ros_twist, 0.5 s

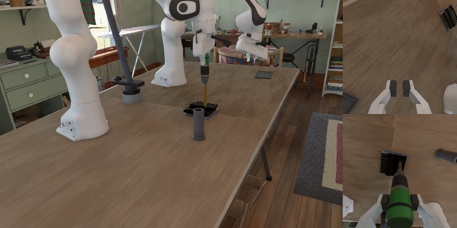R 434 -43 1008, 3 0 -100, 14 -99 0, 35. L 483 502 893, 9 -62 -78, -66 -62 42, 11. Camera 875 -1063 1251, -47 79 -39, 87 49 -6

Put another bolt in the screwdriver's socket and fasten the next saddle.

right_twist: {linear: {x: -0.002, y: -0.002, z: -0.028}, angular: {x: 0.00, y: 0.00, z: 0.00}}
right_gripper: {position: 0.025}
left_twist: {linear: {x: 0.045, y: 0.174, z: -0.023}, angular: {x: 0.46, y: 0.34, z: 0.46}}
left_gripper: {position: 0.011}
